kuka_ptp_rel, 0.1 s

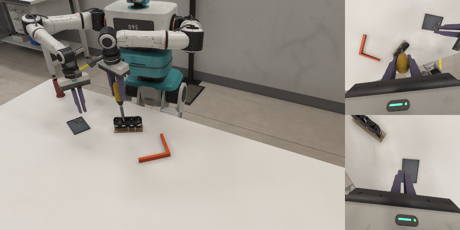R joints 98 49 -107 116 -93 68 19, 429 -168 80, 11 12 -99, 75 -66 0, 9. L joints 101 20 -89 86 -72 96 46, 446 48 208, -13 -5 -99, -35 -93 9, 36. Torso joints 311. Base. Camera 1291 561 799, -77 -25 -59, -30 95 -2

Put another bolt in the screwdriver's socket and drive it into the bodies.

R: PTP_REL {A1 -1.14, A2 -0.86, A3 -0.83, A4 -1.77, A5 0.01, A6 0.83, A7 0.89}
R: GRIP(9.7)
L: PTP_REL {A1 -0.06, A2 -0.01, A3 -0.03, A4 -0.14, A5 -0.02, A6 0.00, A7 -0.13}
L: GRIP(0.0)
